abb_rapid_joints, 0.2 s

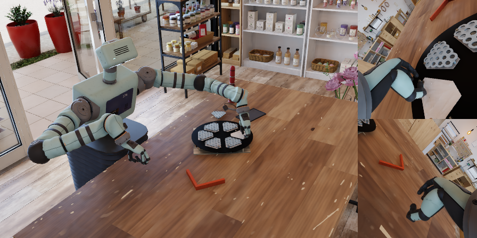R joints 57 85 -23 130 97 -91 77, 504 -259 147, 0 0 -100, 98 18 0, 18, tips 14 18 91, 14 60 92, 5 36 62. L joints 72 60 -43 69 106 -71 -1, 687 296 40, -2 1 -100, -79 61 2, 8, tips 15 -25 91, 15 -54 92, 5 -37 62. Torso joints 123. Base. Camera 1402 -1101 1007, -55 68 -48, 80 59 -7
T_ROB_R: MoveAbsJ [56.5,85.4,-22.9,129.7,97.4,-91.4,76.7], vmax, fine, tool0;
T_ROB_R: g_MoveTo 17.9;
T_ROB_R: Set_thumb [13.8,17.9,90.7];
T_ROB_R: Set_index [14.1,60.3,91.8];
T_ROB_R: Set_middle [5.4,36.5,62.4];
T_ROB_L: MoveAbsJ [71.9,60.4,-43.1,69.2,106.4,-70.6,-0.9], vmax, fine, tool0;
T_ROB_L: g_MoveTo 8.0;
T_ROB_L: Set_thumb [14.7,-24.9,90.6];
T_ROB_L: Set_index [14.7,-54.1,92.1];
T_ROB_L: Set_middle [5.5,-36.8,61.9];
Set_torso [123.5];
Set_base [0.0,0.0,0.0];

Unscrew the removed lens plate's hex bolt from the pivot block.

T_ROB_R: g_MoveTo 18.2;
T_ROB_R: Set_thumb [13.5,17.6,90.5];
T_ROB_R: Set_index [14.2,60.4,91.7];
T_ROB_R: Set_middle [5.4,36.5,62.5];
T_ROB_L: MoveAbsJ [72.1,60.3,-43.2,68.9,106.3,-70.8,-0.7], vmax, fine, tool0;
T_ROB_L: g_MoveTo 8.4;
T_ROB_L: Set_thumb [14.8,-24.9,90.6];
T_ROB_L: Set_middle [5.5,-36.9,62.1];
Set_base [0.0,0.1,0.0];
